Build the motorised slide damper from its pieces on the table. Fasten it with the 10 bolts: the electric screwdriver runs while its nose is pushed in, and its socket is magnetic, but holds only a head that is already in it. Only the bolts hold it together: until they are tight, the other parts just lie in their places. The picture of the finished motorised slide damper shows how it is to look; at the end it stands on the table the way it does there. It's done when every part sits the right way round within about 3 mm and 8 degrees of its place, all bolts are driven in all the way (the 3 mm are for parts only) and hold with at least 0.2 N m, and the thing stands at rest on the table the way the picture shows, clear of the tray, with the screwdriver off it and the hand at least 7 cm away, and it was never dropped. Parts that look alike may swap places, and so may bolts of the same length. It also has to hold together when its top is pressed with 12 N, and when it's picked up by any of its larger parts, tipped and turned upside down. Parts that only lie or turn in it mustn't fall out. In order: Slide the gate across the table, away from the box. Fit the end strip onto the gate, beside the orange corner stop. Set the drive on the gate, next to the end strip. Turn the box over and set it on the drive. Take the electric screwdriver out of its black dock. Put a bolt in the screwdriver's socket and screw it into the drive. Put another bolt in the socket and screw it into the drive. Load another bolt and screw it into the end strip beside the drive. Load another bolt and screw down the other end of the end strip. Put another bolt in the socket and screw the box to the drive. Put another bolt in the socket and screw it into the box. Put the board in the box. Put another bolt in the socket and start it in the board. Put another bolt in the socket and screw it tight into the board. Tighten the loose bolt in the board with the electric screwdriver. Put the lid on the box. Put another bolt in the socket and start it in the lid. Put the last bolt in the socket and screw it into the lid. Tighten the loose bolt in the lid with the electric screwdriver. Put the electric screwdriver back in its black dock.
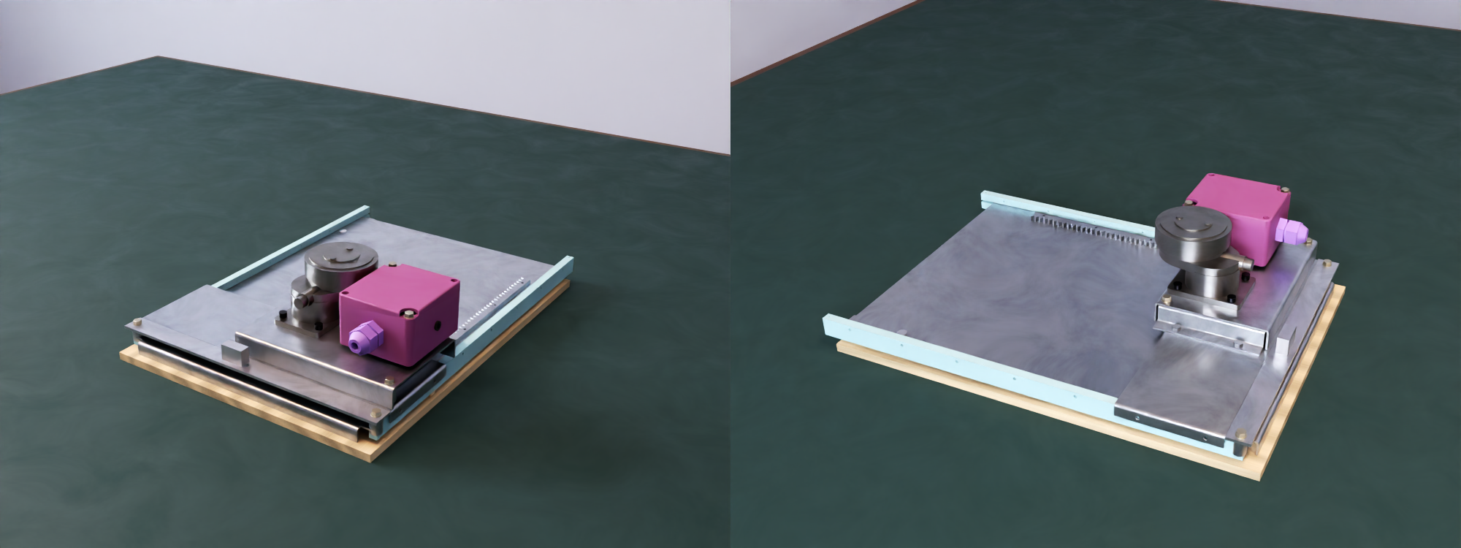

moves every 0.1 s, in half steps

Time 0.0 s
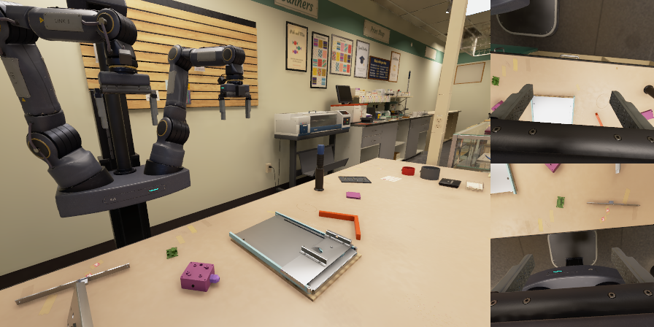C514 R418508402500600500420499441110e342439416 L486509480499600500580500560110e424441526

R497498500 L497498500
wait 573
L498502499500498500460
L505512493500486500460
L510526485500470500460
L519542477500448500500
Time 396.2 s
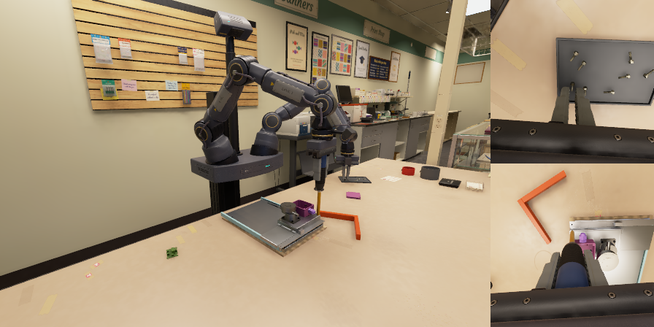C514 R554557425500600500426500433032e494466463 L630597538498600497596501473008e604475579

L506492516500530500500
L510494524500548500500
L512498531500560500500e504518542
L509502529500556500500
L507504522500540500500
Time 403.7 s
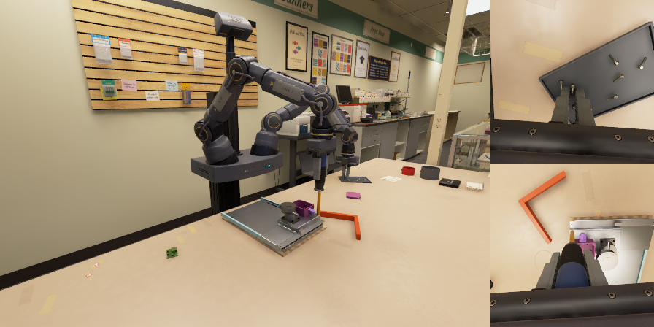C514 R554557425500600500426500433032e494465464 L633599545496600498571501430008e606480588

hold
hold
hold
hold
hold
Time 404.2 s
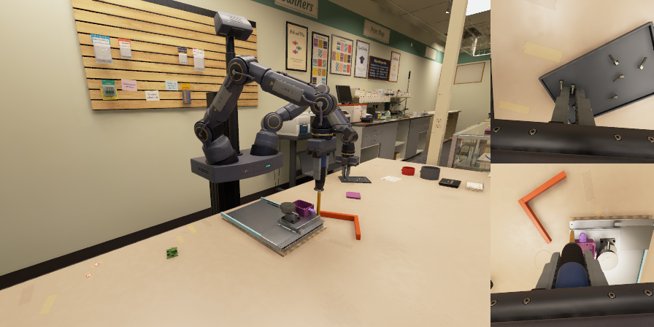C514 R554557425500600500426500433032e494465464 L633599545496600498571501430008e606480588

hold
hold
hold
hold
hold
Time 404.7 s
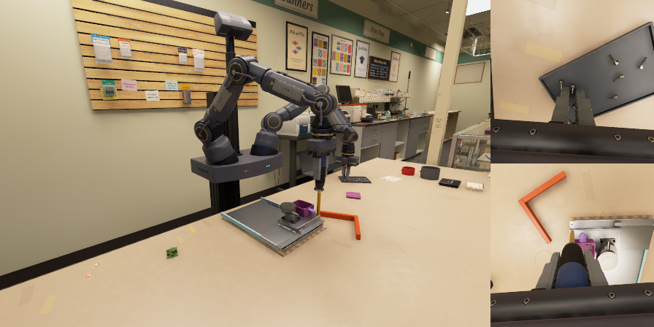C514 R554557425500600500426500433032e494465464 L633599545496600498571501430008e606480588

hold
hold
hold
hold
hold
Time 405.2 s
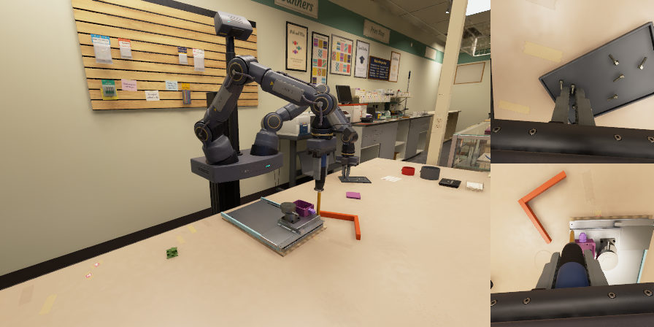C514 R554557425500600500426500433032e494465464 L633599546496600498571501430008e606480588

L499498502500500500492
hold
hold
hold
hold
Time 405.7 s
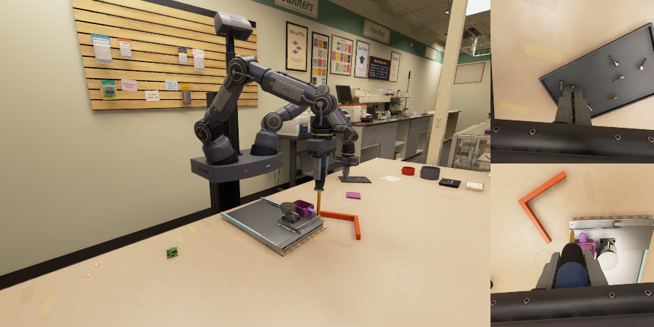C514 R554557425500600500426500433032e494465464 L633599546496600498571501430002e606480588

hold
hold
hold
hold
hold
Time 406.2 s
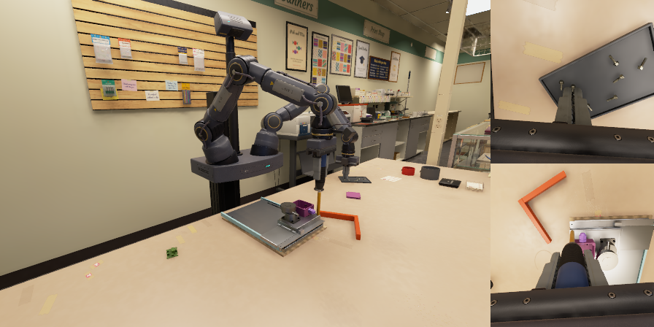C514 R554557425500600500426500433032e494465464 L633599546496600498571501430002e606480588

hold
hold
hold
R497498500 L497490498
R498490499 L494474498501496498500
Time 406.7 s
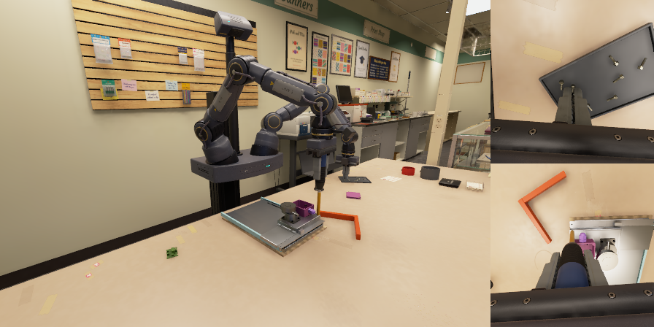C514 R554556425500600500426500433032e494465464 L633599546496600498571501430002e606480588

R498478499 L486458485502482497500
R500462500 L474452461508458496500
R500450503 L461454440511438495500
R501444506 L458460431513428495500
R505442511 L457466430518422496500
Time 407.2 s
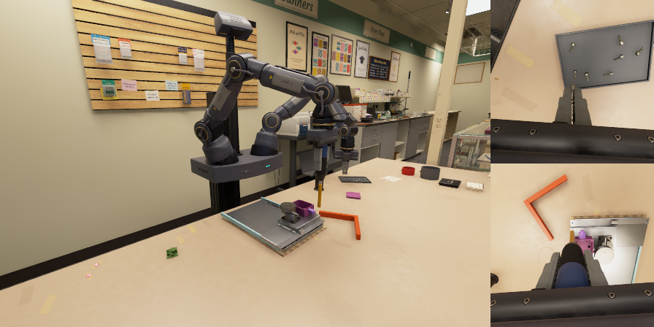C514 R555547425500600500426500433032e492462466 L626588535500600504593502463002e601469576

R513450519 L457474433521422498500
R520462531 L455482436524426500500
R525474545 L454490440528430503500e504522419
R529482553 L455494443528434505500
R531486557 L454498445527436510500
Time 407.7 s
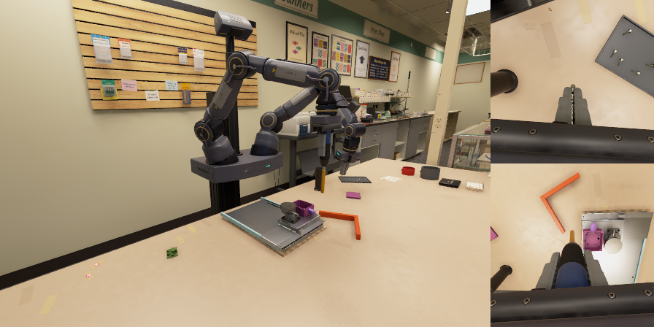C514 R561539434500600500426500433032e494459471 L615584518490596525596502529002e600471554

R534488559 L455498443527438514500
R537492558 L456498441527442517500
R537496558 L457498443525446520500
R537496558 L455498446523448523500
R537496558 L457498450520448524500
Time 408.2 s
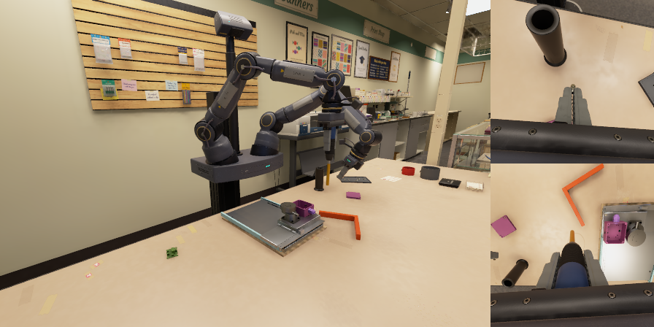C514 R571537449500600500426500433032e499459477 L604584503459585534568503573002e601485538

R536498556 L460496452519450526500
R535498554 L460496452516452529500
R531498549 L464494454513456529500
R526498546 L462494453511456530500
R522498538 L465492453508456530500
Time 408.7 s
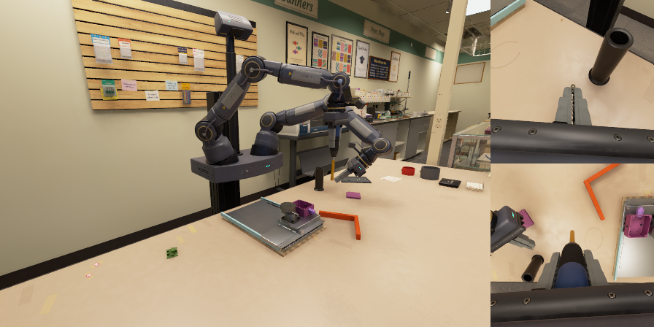C514 R580538463500600500426500433032e506462483 L595582490428566521531503595002e604499533

R517498532 L467494454506458533500
R511496523 L469494451503460534500
R505496513 L469494451501460533500
L470496452500460532500
L473496456500462532500
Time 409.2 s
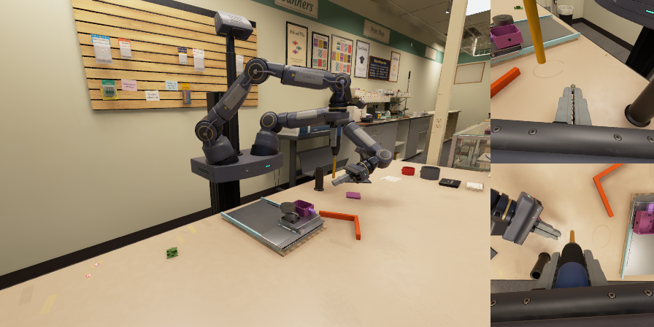C514 R584538468500600500426500433032e508463486 L587581477409541493494503600002e608510536

L475496455500464532500
L482494460499468526500
L485496470499476519500
L492496484500486510500e506518512
L493496493501494506500
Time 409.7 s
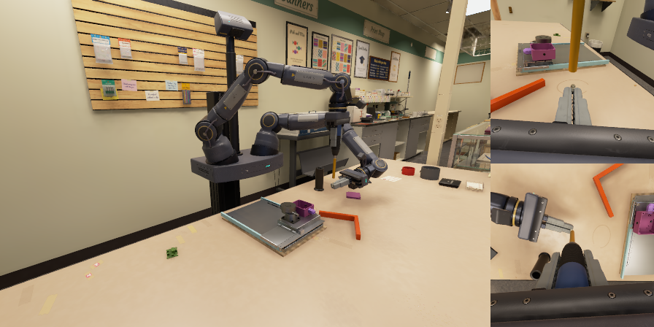C514 R584538468500600500426500433032e508462486 L583581468407522470469500595002e611518540

hold
hold
hold
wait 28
R497498500
R496508502
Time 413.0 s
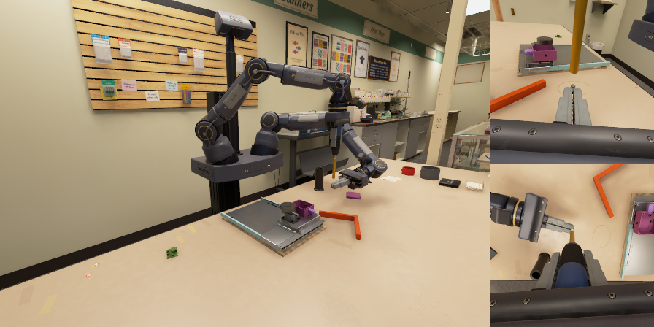C514 R584538468500600500426500433032e508462485 L583580468407521470469499595002e611518540

R498520503
R498522503
R497516500
R496508499500500500500
R496504499
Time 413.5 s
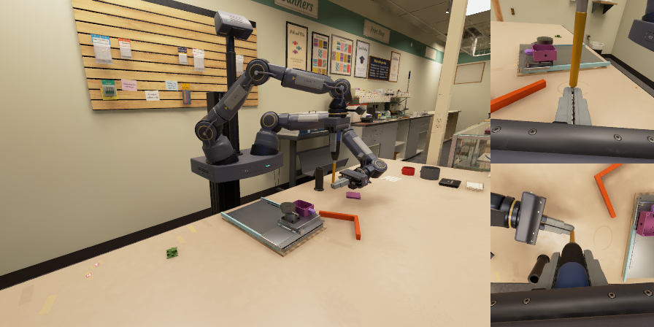C514 R584543468500600500426500433032e509463485 L583580468407521470469499595002e611518540

R496504499
R497504500
R497506500
R497506500
R497508500
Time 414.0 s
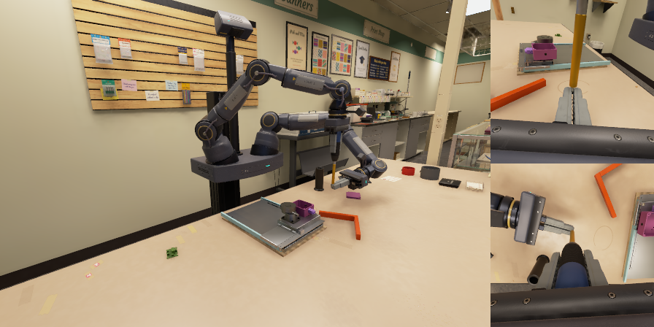C514 R584544468500600500426500433032e510464485 L583581468407522470469499595002e611518540

R497510500
hold
hold
hold
hold
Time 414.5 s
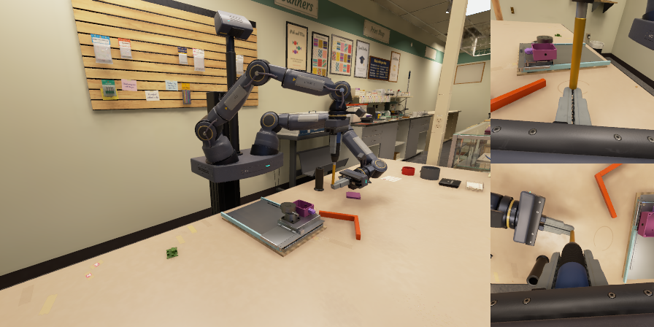C514 R584545468500600500426500433032e510464485 L583581468407522470469499595001e611518540

hold
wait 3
L497496500500500500514
R496502502 L497496500500500500512
hold
R496500502
